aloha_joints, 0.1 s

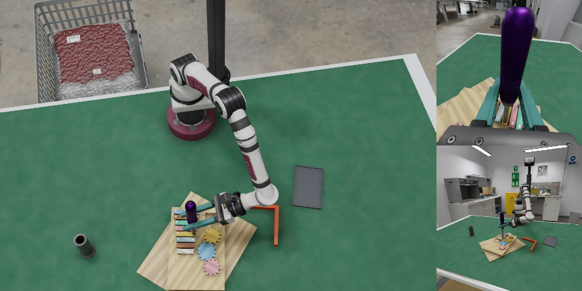R joints -21 55 87 -95 103 -68, 435 -66 150, 3 -94 -35, -100 -3 0, 30. Camera 978 -49 1504, -50 7 -87, 16 99 -1
[-0.364, 0.963, 1.516, -1.665, 1.798, -1.189, 0.38]

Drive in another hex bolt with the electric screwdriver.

[-0.364, 0.957, 1.528, -1.666, 1.783, -1.182, 0.00]
